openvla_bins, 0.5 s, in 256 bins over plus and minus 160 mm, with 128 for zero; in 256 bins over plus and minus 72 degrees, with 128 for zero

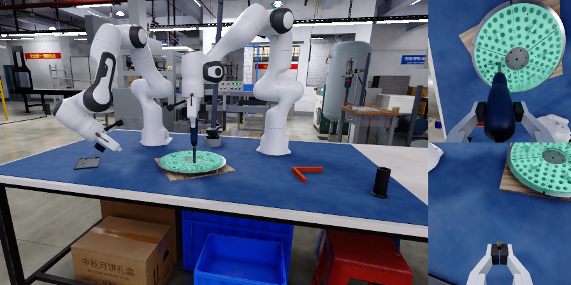R -428 24 1086, 58 56 59, 59 21 -78, 2. L -86 -80 1020, 0 97 25, -3 -25 97, 36. Camera 380, 1 -97 -24

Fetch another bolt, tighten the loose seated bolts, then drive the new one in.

165 127 107 142 154 110 0 129 129 129 128 128 128 85
